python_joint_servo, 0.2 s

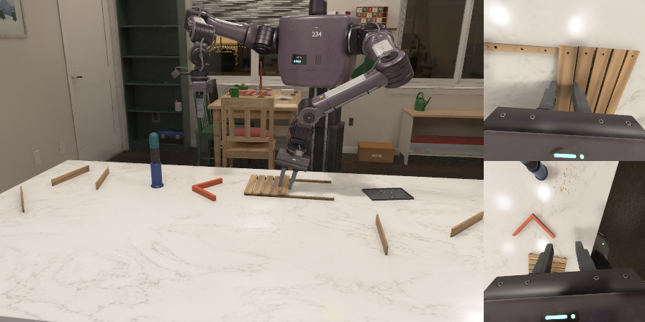R joints 119 56 -122 108 -77 12 13, 459 -289 1021, 0 0 -100, -82 -58 0, 38. L joints 72 30 -112 98 -46 -18 -7, 411 46 786, 9 -22 -97, 36 -90 24, 26. Torso joints 784. Base. Camera 1584 570 1273, -82 -49 -30, -52 86 0
right.servo_j([2.070, 0.984, -2.137, 1.886, -1.349, 0.206, 0.234])
right.gripper.move(0.038)
left.servo_j([1.263, 0.519, -1.956, 1.702, -0.811, -0.313, -0.121])
left.gripper.move(0.026)
torso.move(0.784)
base.move(0.000, 0.000, 0.000)

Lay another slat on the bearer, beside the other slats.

left.servo_j([1.260, 0.518, -1.957, 1.701, -0.808, -0.315, -0.122])
left.gripper.move(0.021)
